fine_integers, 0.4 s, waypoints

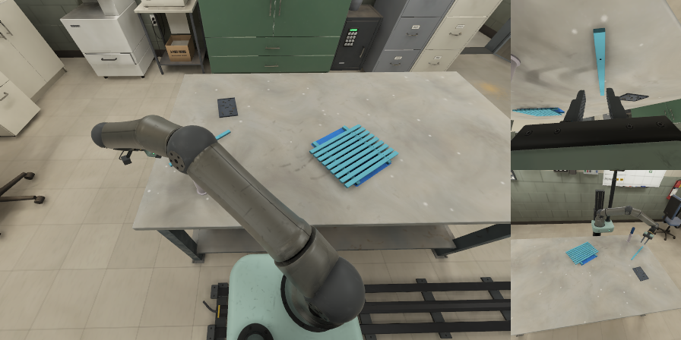R 525 451 92, 43 -54 -72, 78 63 -1, 34. Base. Camera 5 149 672, 57 -1 -82, -2 -100 0
52506,45057,9236,10383,21870,-4320,3438,0,0,0

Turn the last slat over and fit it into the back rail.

49023,50203,8236,9946,21306,-4326,3438,0,1,0
